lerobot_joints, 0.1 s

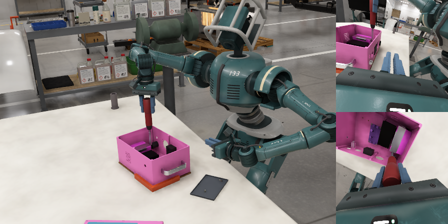R joints 113 34 -96 97 -71 93 33, 453 -128 229, 1 2 -100, 50 -87 -1, 34. L joints 61 73 -85 113 -10 53 -108, 351 135 135, -9 -99 -9, -100 9 0, 9. Torso joints 287. Base. Camera 1348 1114 833, -58 -72 -38, -76 64 -5
{"right_j1.pos": 113.1, "right_j2.pos": 34.4, "right_j3.pos": -95.9, "right_j4.pos": 97.4, "right_j5.pos": -70.9, "right_j6.pos": 93.5, "right_j7.pos": 32.6, "right_grip.pos": 31, "left_j1.pos": 60.7, "left_j2.pos": 73.0, "left_j3.pos": -85.0, "left_j4.pos": 113.1, "left_j5.pos": -10.3, "left_j6.pos": 52.8, "left_j7.pos": -108.4, "left_grip.pos": 8, "t1.pos": 287.4, "forward.pos": 0.0, "left.pos": 0.0, "turn_left.pos": 0.0}

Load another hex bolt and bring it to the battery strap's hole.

{"right_j1.pos": 111.7, "right_j2.pos": 34.8, "right_j3.pos": -96.5, "right_j4.pos": 98.7, "right_j5.pos": -72.2, "right_j6.pos": 91.9, "right_j7.pos": 33.1, "right_grip.pos": 0, "left_j1.pos": 60.6, "left_j2.pos": 73.0, "left_j3.pos": -84.9, "left_j4.pos": 113.1, "left_j5.pos": -10.3, "left_j6.pos": 52.8, "left_j7.pos": -108.4, "left_grip.pos": 9, "t1.pos": 287.5, "forward.pos": 0.0, "left.pos": 0.1, "turn_left.pos": 0.0}
